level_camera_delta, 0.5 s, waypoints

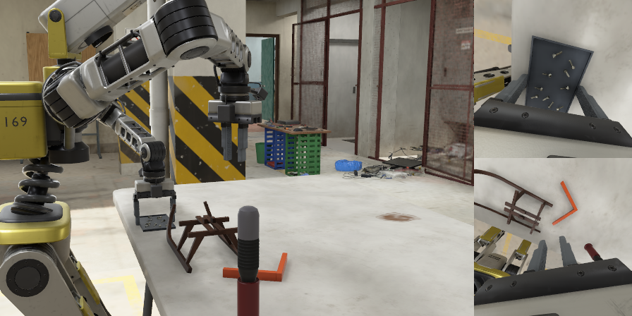R -5 175 1107, 0 100 0, 85 0 -52, 26. L -249 433 1497, 0 100 0, 95 0 32, 96. Base. Camera 447, 0 16 99, 100 0 0

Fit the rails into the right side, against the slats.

R500500500500500500500 L500501500500501500514 B500500500
